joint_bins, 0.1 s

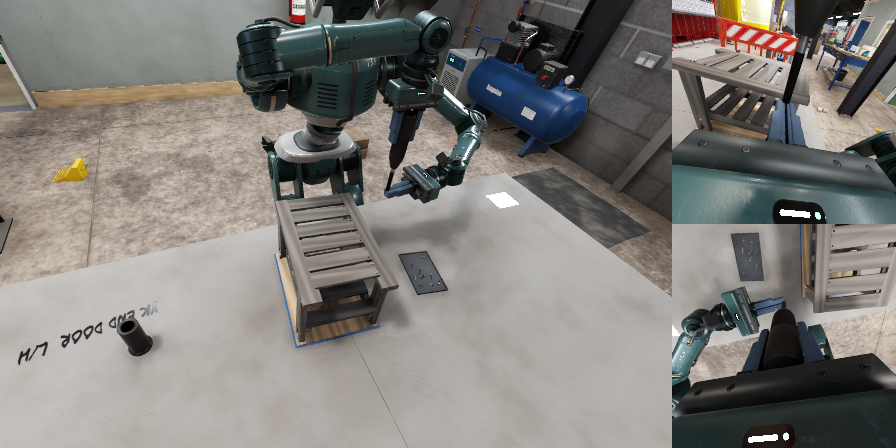R joints 116 13 -87 92 -64 98 -98, 385 10 394, 0 -1 -100, 0 -100 1, 37. L joints 41 51 -62 112 -40 36 -84, 386 19 229, 0 -99 -11, -100 0 0, 1. Torso joints 404. Base. Camera 914 -435 735, -63 36 -69, 41 90 10

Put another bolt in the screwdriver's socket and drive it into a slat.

128 128 128 128 128 128 128 1 128 128 128 128 128 128 128 26 128 128 128 128
